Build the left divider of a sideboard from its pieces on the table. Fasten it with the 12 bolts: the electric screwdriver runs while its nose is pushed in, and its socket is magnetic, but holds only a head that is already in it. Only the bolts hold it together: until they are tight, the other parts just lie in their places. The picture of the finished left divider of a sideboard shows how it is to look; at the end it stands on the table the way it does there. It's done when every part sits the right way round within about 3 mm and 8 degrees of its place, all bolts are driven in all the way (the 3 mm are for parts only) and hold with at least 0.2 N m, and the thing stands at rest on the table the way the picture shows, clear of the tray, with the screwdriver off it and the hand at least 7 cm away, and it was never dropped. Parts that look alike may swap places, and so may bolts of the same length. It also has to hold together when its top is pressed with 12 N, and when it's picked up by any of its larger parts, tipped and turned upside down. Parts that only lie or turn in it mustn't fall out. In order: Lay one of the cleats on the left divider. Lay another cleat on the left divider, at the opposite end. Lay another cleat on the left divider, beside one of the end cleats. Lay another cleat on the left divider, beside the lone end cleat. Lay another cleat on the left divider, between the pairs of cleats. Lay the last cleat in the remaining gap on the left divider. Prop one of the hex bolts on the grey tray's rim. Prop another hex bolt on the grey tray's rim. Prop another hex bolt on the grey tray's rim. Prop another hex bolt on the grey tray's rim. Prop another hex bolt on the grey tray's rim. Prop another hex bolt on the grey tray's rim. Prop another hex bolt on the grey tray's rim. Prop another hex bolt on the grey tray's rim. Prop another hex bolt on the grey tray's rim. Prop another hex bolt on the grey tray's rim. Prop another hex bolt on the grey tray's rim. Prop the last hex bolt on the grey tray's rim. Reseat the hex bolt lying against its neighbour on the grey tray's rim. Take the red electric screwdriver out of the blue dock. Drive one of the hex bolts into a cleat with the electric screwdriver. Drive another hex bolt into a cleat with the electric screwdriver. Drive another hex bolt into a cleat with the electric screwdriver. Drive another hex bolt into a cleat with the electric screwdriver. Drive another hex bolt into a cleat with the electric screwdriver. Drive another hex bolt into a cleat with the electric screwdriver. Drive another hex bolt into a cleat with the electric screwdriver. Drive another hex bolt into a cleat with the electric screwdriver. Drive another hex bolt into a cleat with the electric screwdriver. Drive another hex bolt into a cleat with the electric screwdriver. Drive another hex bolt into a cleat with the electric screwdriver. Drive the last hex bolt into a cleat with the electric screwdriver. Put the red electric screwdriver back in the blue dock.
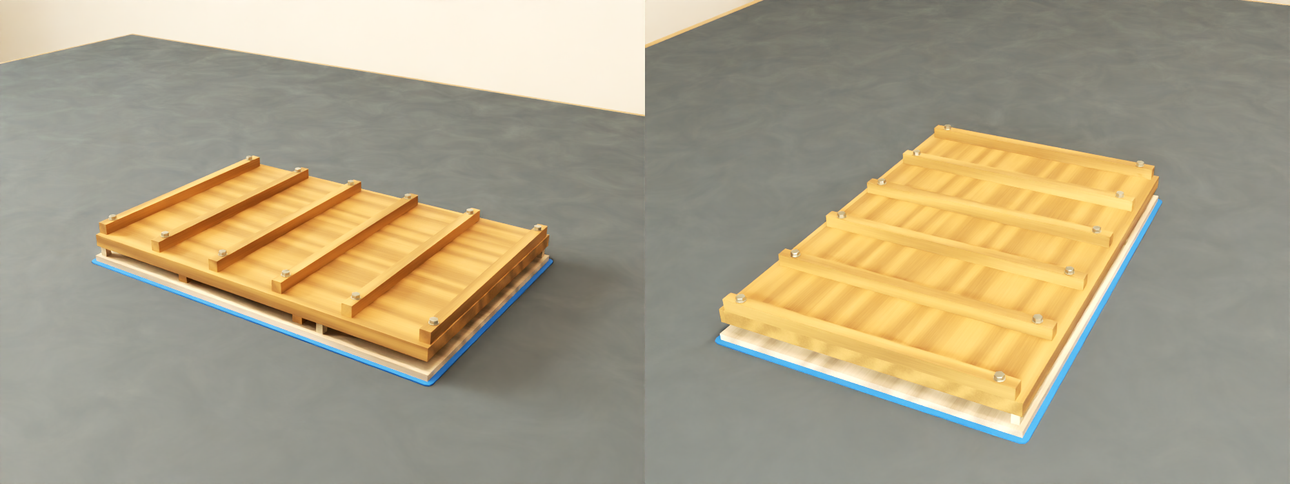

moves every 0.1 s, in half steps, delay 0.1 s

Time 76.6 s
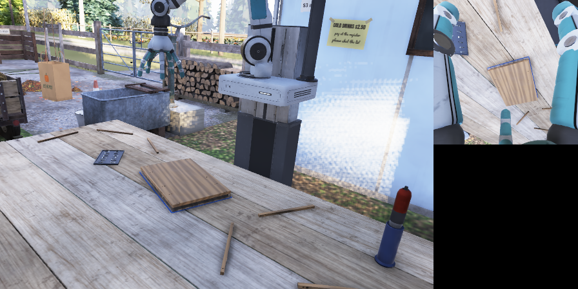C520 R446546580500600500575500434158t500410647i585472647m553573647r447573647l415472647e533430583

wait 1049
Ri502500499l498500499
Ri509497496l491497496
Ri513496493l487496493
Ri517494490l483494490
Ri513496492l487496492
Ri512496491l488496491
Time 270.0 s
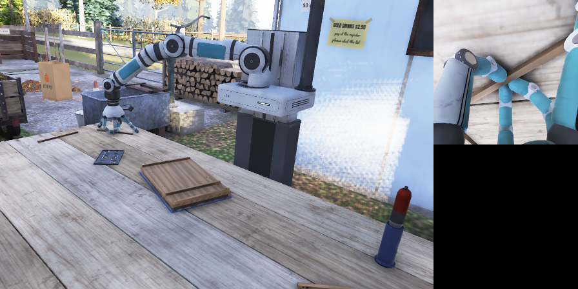C520 R376634637500600500478500403009t500488633i609465633m507510633r493510633l389464630e460519610

R511440488500506500500i501500499l504501503
R524440466500518500500l502501502
R539454447500528500500
R550474430500536500500
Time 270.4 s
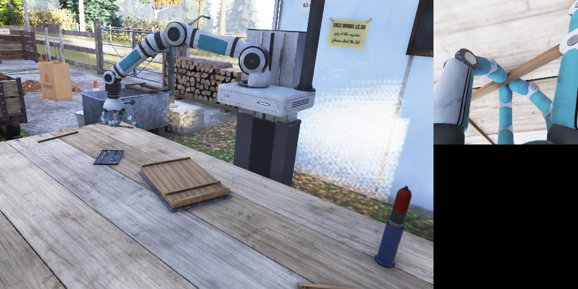C520 R379623632499600500469500405009t500488633i606466636m507510632r493510633l393465634e461507608

R560490421499542498500l501500501
R565494417499544498500
R564494415500544500500
R560494416500542500500
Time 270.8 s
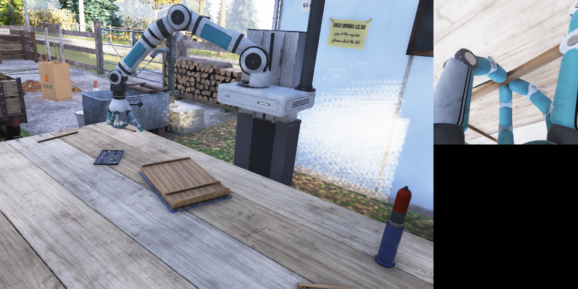C520 R392621614500600500441500420009t500488633i606466636m507510632r493510633l394466635e465491600

R561496418499542498500
R563494417497544499500
R563494417498544501500m500499500
R563492419500544500500
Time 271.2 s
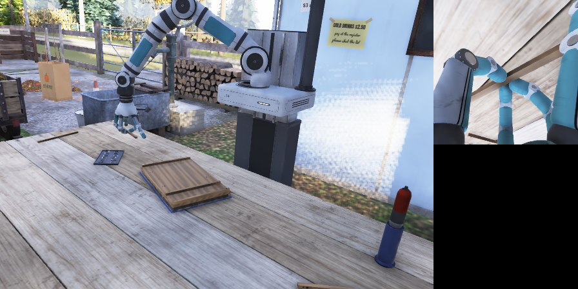C520 R405620596500600500417500444009t500488633i606466636m507510632r493510633l394466635e470480591

R563492419499544498500
R563494417499544498500m499498499
R562496415498544501500
R562494415498542501500
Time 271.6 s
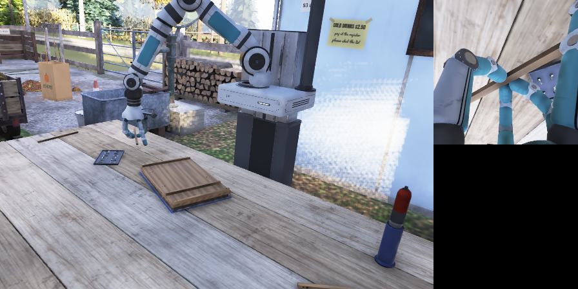C520 R419619578500600501403500474009t500488633i606466636m507510633r493510633l394466635e475473581

R561494418499542498500
R561494420499544498500
R561492420498544501500
R563492417498544501500
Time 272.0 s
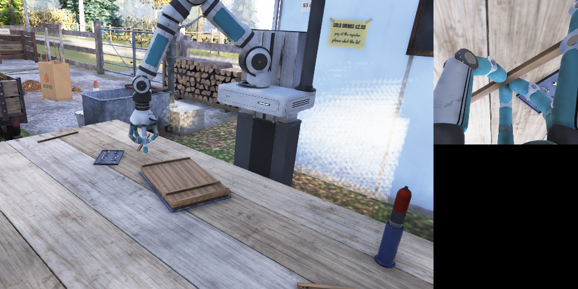C520 R432618559500600501400500507009t500488633i606466636m507510633r493510633l394466635e480468571

R562494415497544499500
R560496416499544498500
R559496419500544500500
R560494421498544501500
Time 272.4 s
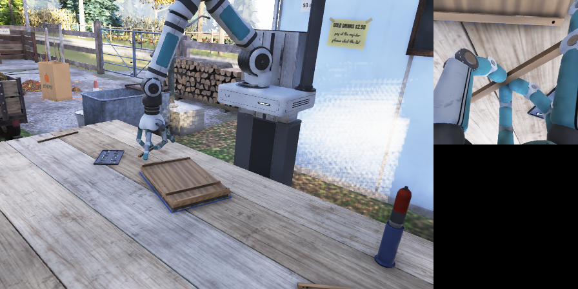C520 R445617541500600501408500539009t500488633i606466636m507510633r493510633l394466635e487464561

R562494422497544499500
R561492418497544499500
R560492416498544501500
R559492419500542500500
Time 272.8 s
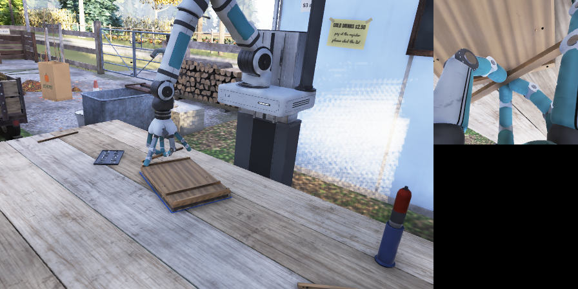C520 R458616522500600500426500568009t500488633i606466636m507510633r493510633l394466635e495462551

R555494426499540498500
R545496440497534499500
R533496459497522499500
R515498482497510499500
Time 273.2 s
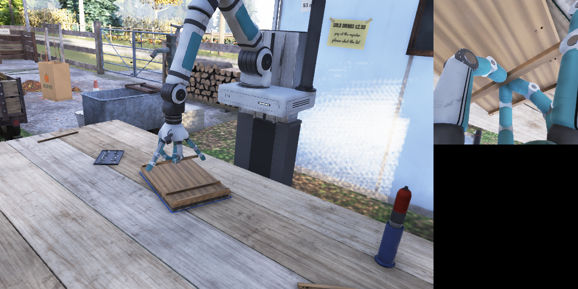C520 R469615508500600500446500584009t500488633i606466636m507510633r493510633l394466635e502462542

hold
hold
Rr501499499
hold
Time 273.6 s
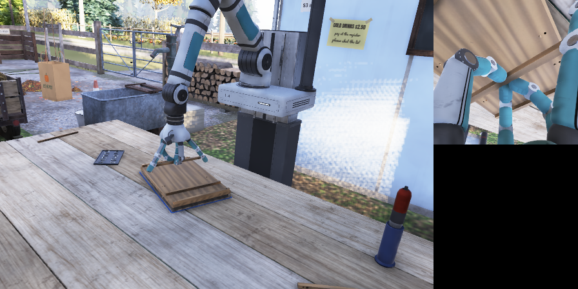C520 R470615506500600499450501586009t500488633i606466636m507510633r493510633l394466635e503462541

hold
hold
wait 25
R497508516497500499500m499498498
R495520534492500496500
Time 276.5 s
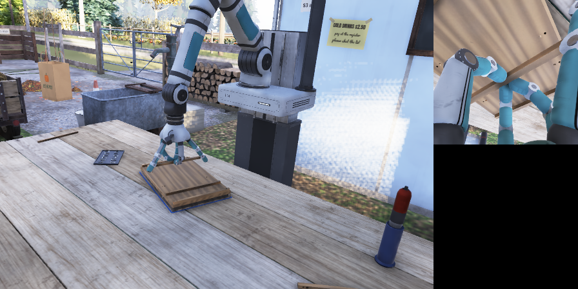C520 R470615506500600499449501586009t500488633i606466636m507510633r493510633l394466635e503462541

R494528544489502493500
R494530544487502494500
R495528540490500495500
R495524535492500494500m499499499
